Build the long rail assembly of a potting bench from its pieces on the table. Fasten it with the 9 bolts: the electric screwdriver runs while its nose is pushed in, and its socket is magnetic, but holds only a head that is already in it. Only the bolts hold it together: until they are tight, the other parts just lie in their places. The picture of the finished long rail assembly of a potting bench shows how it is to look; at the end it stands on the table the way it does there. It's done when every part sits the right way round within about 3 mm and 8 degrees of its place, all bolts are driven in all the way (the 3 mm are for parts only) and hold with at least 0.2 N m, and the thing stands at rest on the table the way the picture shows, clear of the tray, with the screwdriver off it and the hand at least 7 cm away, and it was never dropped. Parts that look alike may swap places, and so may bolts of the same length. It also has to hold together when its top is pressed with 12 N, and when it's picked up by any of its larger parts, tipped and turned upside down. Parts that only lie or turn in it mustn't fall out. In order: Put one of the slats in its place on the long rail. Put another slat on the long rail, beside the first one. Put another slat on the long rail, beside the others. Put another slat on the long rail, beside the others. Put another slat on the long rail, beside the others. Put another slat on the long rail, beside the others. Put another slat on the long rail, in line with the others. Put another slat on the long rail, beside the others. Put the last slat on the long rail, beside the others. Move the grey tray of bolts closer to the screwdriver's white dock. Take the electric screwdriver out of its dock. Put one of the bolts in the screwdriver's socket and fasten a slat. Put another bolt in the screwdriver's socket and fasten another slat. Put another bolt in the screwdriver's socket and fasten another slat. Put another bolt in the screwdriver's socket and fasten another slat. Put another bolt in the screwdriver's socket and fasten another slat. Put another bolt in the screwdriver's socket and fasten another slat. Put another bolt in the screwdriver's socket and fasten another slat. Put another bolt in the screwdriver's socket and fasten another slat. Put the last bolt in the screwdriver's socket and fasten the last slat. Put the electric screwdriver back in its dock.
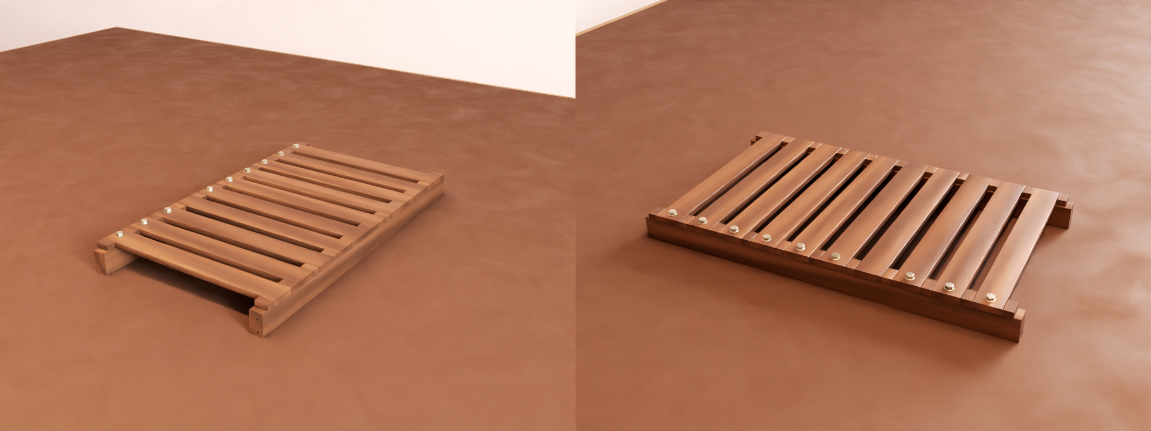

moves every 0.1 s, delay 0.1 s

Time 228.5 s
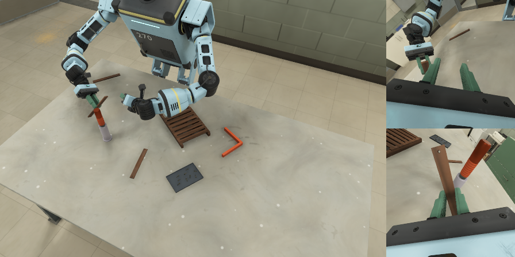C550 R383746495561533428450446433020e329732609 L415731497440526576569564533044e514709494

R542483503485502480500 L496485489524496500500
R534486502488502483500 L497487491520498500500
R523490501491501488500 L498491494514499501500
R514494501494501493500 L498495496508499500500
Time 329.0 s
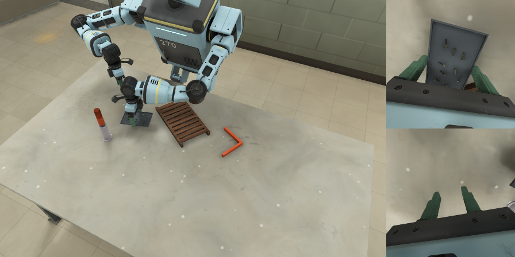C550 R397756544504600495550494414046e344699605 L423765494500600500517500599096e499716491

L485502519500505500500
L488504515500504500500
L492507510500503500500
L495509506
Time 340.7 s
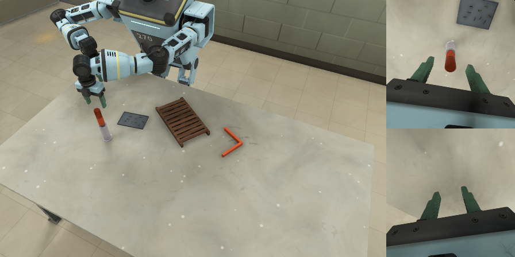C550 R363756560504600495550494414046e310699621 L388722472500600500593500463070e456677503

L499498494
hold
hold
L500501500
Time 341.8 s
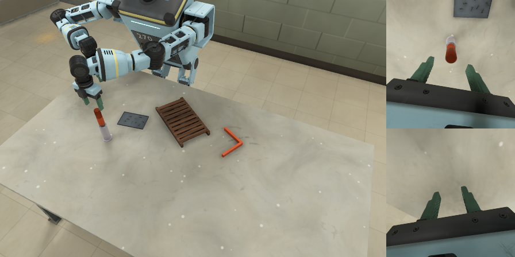C550 R363756560504600495550494414046e310699621 L387721469500600500590500457070e455677504

L500506500
L501512501
L501517502
L501523502
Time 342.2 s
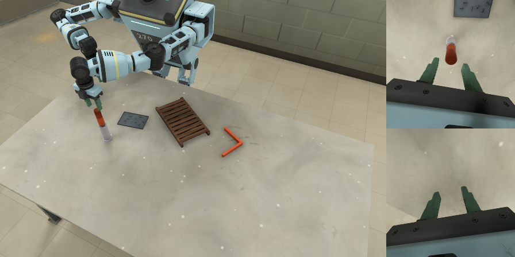C550 R363756560504600495550494414046e310699621 L387725470500600500590499457050e456679503

L501527500
L501529500
L500529500
L500527501
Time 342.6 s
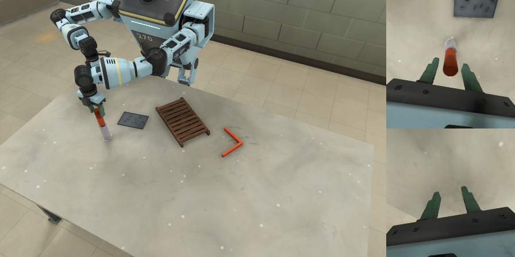C550 R363756560504600495550494414046e310699621 L388736470500600500590499457050e457686503

L500523501
L500517500
L500511499
L500506500
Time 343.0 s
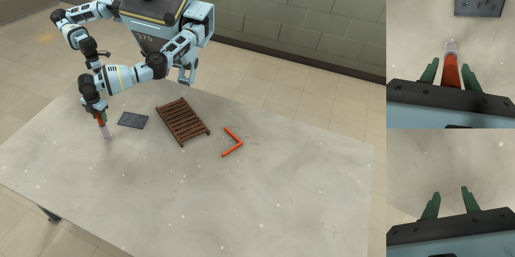C550 R363756560504600495550494414046e310699621 L388745470500600500590499457050e457690503

hold
hold
L500500500500500501460
L500500500500500501460
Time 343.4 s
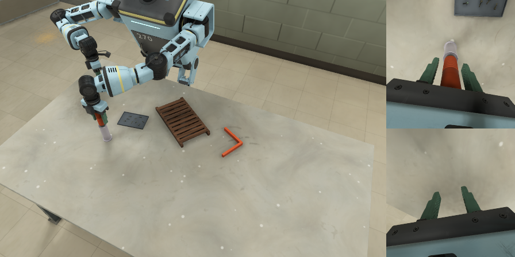C550 R363756560504600495550494414046e310699621 L388746470500600499590500457050e458690503

L500500500500500500460
L500500500500500500470
hold
hold
hold
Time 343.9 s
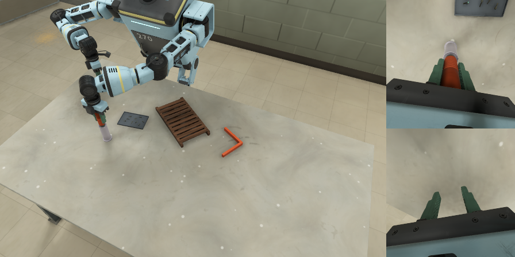C550 R363756560504600495550494414046e310699621 L388746470500600499590500457029e458691503

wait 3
L500499500
L500497500
L500494500
L500488500
L500483500
L500477500
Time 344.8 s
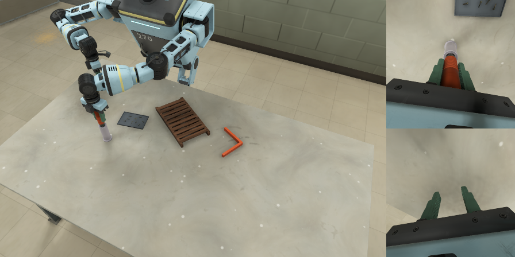C550 R363756560504600495550494414046e310699621 L388742470499600499590500457029e458688502

L500472501
L500467501
L500465500
L499463499
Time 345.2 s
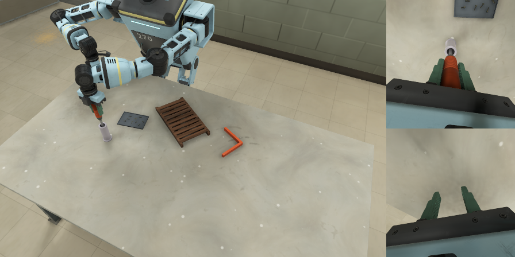C550 R363756560504600495550494414046e310699621 L388729470499600499590500457029e458681502

L499464499
L500468499
L500473500
L500481501
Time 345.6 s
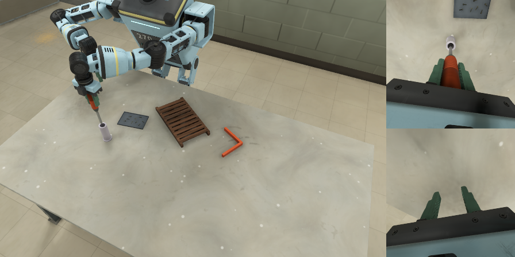C550 R363756560504600495550494414046e310699621 L388715470499600500590500457029e456673504

L500488500
L500494500
hold
hold
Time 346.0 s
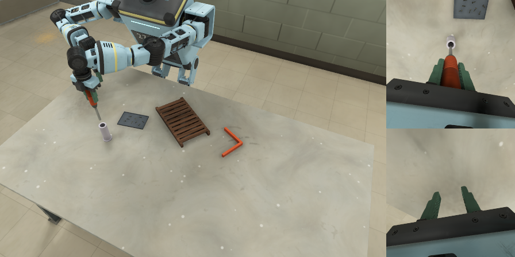C550 R363756560504600495550494414046e310699621 L388712470499600500590500457029e455671504

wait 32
B499503500
B498508500
B496513500
B495517500
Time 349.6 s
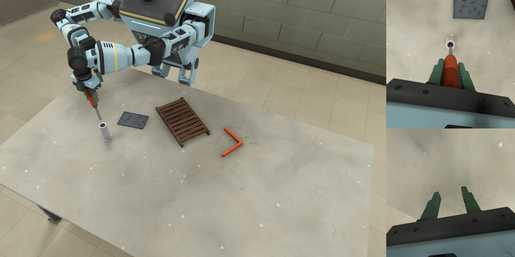C550 R365756560504600495550494414046e313699620 L389712470500600500590500457029e458671504

B493521500
B492524500
B491528500
B491531500
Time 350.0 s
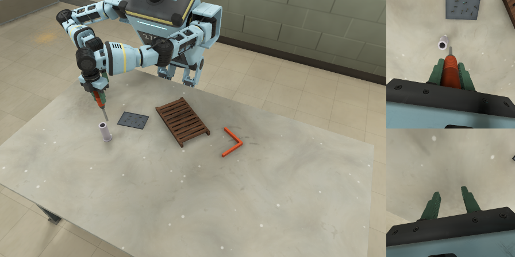C550 R375756558504600495550494414046e324699619 L400712468500600500590500457029e469671502

B490534500
B489535500
B489536500
B489537501
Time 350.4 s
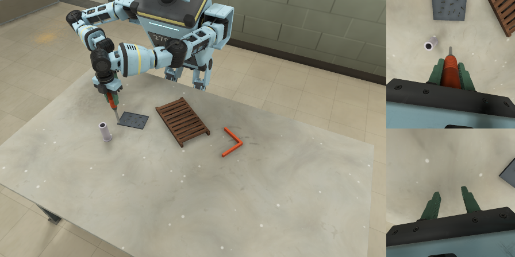C550 R391756556504600495550494414046e340699616 L415712466499600500590500457029e485671500

B489537501
B488537500
B489536500
B490534500
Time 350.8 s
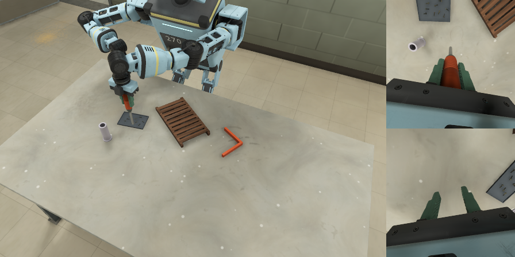C550 R408756553504600495550494414046e357699614 L432712463499600500590500457029e502671498

B490531500
B491529500
B492526500
B493522500
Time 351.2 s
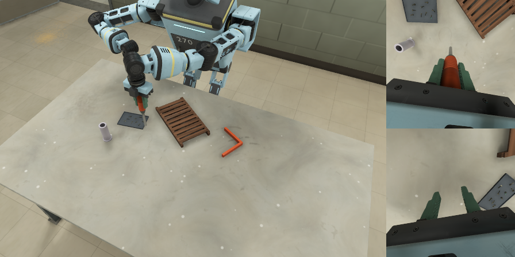C550 R422756551504600495550494414046e370699612 L446712461499600500590500457029e515671496

B495517500
B496513500
B497509500
hold
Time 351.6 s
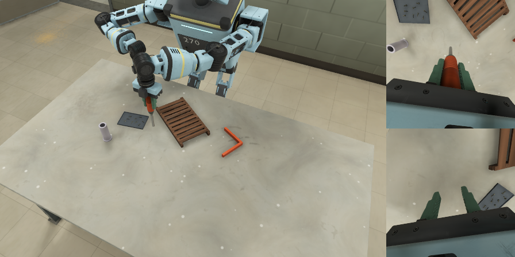C550 R429756550504600495550494414046e376699611 L453712460499600500590500457029e521671495

hold
hold
hold
hold
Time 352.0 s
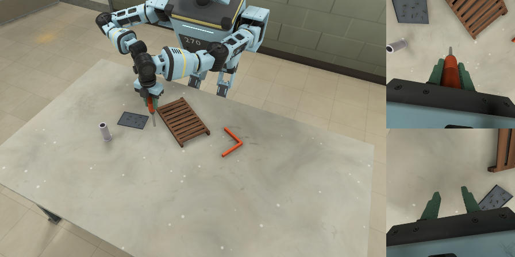C550 R429756550504600495550494414046e376699611 L454712460500600500590500457029e522671495

hold
hold
hold
hold
hold
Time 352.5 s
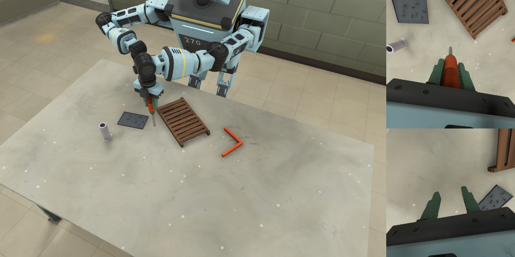C550 R430756550504600495550494414046e377699611 L454712460499600500590500457029e522671495

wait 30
R500500499500500500463
R499501495500498500500
R497503488500496500500
R493504480500494501500
R490506472501492501500
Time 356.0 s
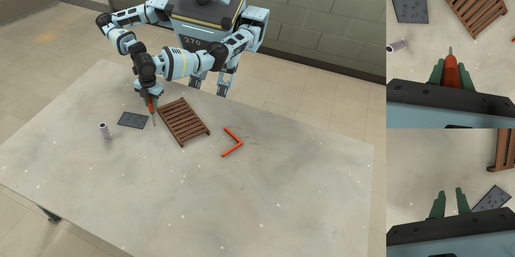C550 R429757548504600495553494415016e377700609 L454712460499600500590500457029e522671495

R489508464501490501500
R489510459500488501500
R488511458500487502500
R487510458501487502500e509503468
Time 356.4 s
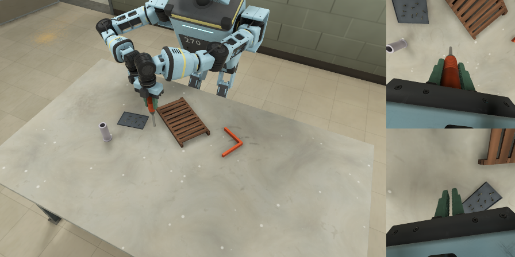C550 R424761531503600497567496426007e380703595 L454712460500600500590500457029e522671495

R487510458501488501500
R488510458500488501500
R488510458500487502500
R488509458500488502500
